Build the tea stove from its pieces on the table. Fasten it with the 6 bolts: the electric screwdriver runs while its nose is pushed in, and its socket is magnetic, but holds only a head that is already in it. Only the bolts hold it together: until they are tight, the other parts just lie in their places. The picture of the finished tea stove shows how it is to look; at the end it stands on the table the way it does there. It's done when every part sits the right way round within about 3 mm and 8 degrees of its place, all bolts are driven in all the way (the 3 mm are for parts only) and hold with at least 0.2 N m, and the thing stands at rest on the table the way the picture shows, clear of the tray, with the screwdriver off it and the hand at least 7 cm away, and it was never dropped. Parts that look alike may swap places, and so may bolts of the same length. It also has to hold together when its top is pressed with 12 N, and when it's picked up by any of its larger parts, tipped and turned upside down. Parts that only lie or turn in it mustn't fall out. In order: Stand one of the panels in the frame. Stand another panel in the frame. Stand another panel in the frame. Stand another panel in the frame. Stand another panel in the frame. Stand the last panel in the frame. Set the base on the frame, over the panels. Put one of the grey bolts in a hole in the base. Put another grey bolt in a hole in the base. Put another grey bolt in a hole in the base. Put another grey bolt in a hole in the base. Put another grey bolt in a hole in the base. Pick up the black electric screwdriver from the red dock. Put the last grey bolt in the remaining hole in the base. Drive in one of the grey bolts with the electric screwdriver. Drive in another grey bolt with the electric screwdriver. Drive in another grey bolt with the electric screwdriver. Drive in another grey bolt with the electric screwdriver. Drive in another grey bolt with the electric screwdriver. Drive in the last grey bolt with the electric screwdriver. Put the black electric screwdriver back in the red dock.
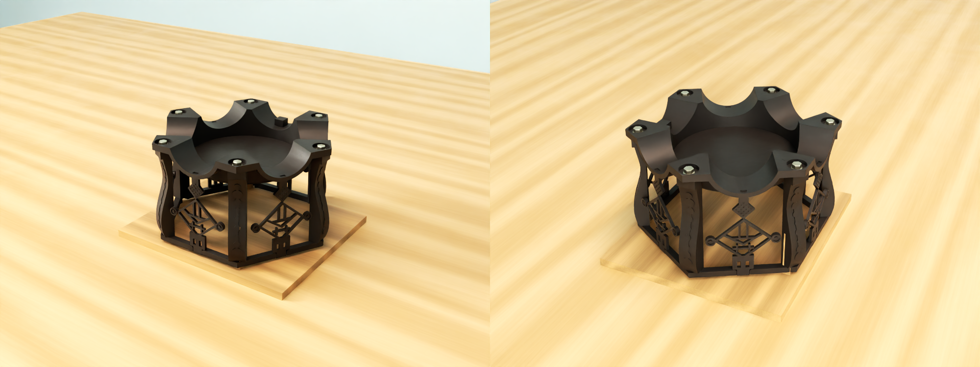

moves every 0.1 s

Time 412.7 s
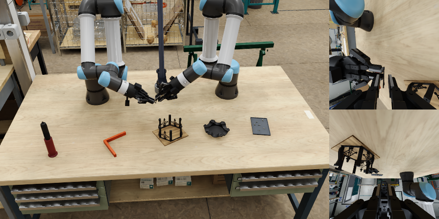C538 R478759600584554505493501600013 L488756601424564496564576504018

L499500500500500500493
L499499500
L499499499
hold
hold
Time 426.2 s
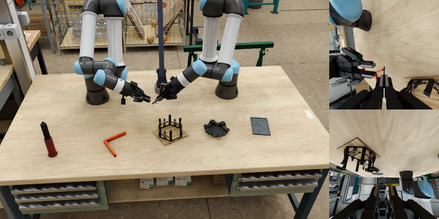C538 R472755599585553505494501600020 L489755598426567496567574499002

R474482498 L517493471489512485500
R475483499 L522491463487516481500
R479486500 L525489458486519479500
R484489500 L526490456487521477500
R489493500 L525493456488523477500
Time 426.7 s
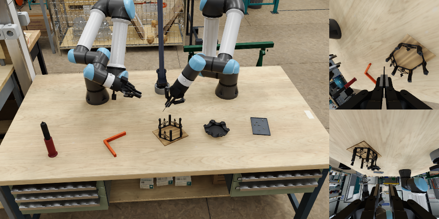C538 R461747598584553504494502600020 L502750576453588498580542458002

R494497500 L524501458490524477500
L523515460492524477500
R499500500 L520528464494524478500
L516537471496524479500
L510538480497521482500
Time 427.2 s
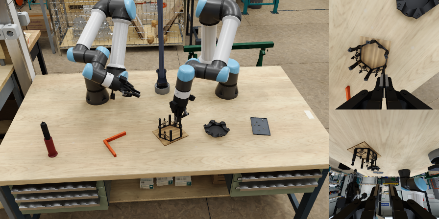C538 R460747598584554505494501600020 L512762558490599502561507421002

L506535489498515487500
L501531497498509493500
L496528504499504497500
L495523506
L496516505
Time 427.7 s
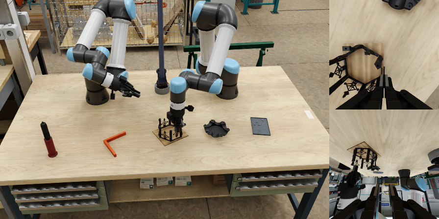C538 R460747598584554505494501600020 L512777557500600501552501415001

L498510503
L499504501
hold
hold
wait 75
L500502501501500500500
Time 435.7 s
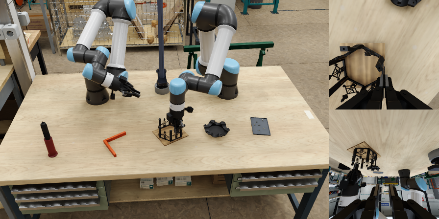C538 R460747599584554505494501600020 L512779558500600501552501415002

L500503502
L500503502
L499502502
L500502501
L500503500
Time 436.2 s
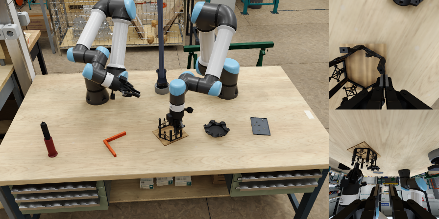C538 R460747599584554505494501600020 L512780559500600502552502415002

hold
L500502500
L501502500
L501503500
L500500500
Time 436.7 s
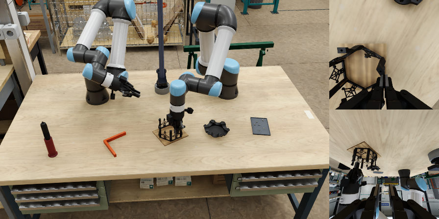C538 R460747599584554505494501600020 L512781559499600502552502415001

hold
L500501499
hold
hold
hold
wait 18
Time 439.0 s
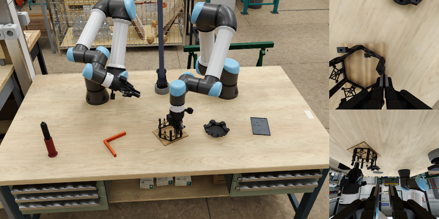C538 R460747599584554505494501600020 L512781559500600502552502415001

hold
hold
hold
hold
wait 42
L501500500
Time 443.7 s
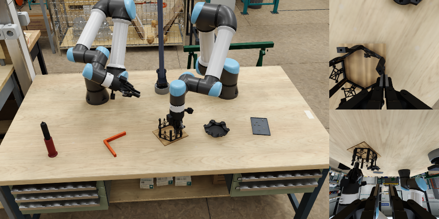C538 R460747599584554505494501600020 L512781559500600502552502415001

L500500500
hold
L500500501
L500501501
L500502501
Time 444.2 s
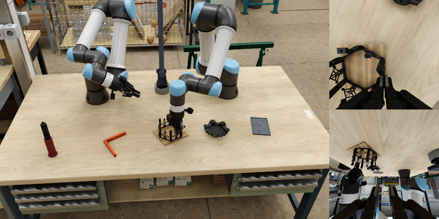C538 R460747599584554505494501600020 L512781559500600502552502415001

L500502500
L501502500
hold
hold
L500500501
L499501501
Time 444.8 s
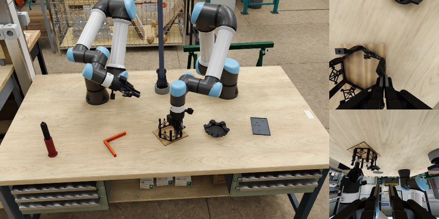C538 R460747599584554505494501600020 L512782559499600502552502415002

hold
L500501500
L500502500
hold
L500503500
hold
L500500500
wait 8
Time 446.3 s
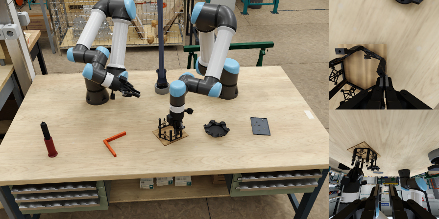C538 R460747599584554505494501600020 L512782559500600502552502415002

hold
hold
hold
hold
hold
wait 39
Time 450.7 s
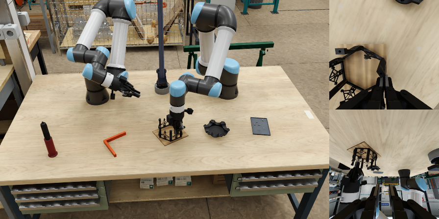C538 R460747599584554505494501600020 L512782559500600502552502415002

hold
hold
hold
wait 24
L500500500500500500509
hold
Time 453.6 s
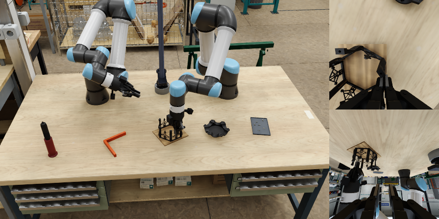C538 R460747599584554505494501600020 L512782559500600502552502415002

hold
hold
hold
hold
L500500500500500500506
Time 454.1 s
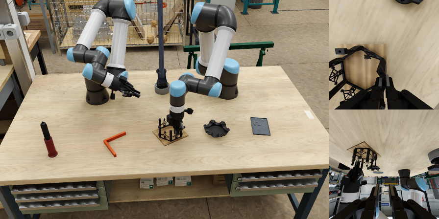C538 R460747599584554505494501600020 L512782559500600502552502415005

hold
hold
hold
L500498500
L500492500
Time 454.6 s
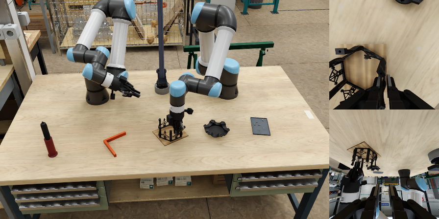C538 R460747599584554505494501600020 L512782559500600502552502415011

L500485500
L499479499
L499477500
L500481500
L500486500
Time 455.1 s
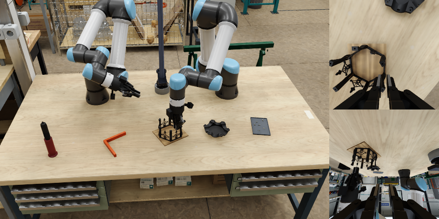C538 R460747598584554505494501600020 L512772559499600501552501415011

L499490501501500500500
L492491501
L480493502
L469495503499501500500
L461497505
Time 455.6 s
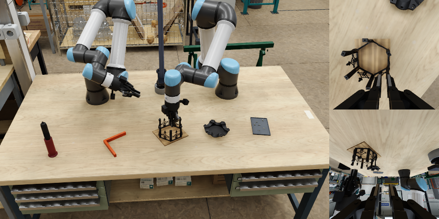C538 R460747599584554505494501600020 L506768560499600502552502414011

L461499505499500500500
L467499504499500500500
L475500502
L484500501
L492500501500501500500
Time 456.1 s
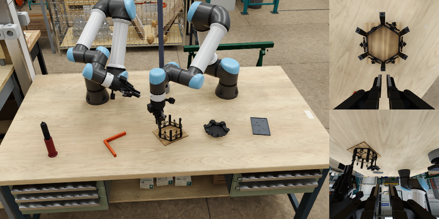C538 R460747599584554505494501600020 L488767562500600500551500414011

L497499500
hold
hold
hold
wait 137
L501497501
